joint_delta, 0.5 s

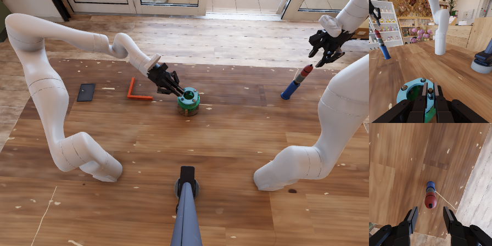R joints -1 26 32 84 -14 74 -41, 501 -502 267, 0 0 -100, 97 26 0, 50. L joints -31 74 -61 98 -9 56 115, 393 59 149, -47 -81 -34, -86 51 -3, 11. Camera -97 3 806, 45 2 -89, 5 -100 0

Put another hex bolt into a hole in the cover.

L502514505506505483509489
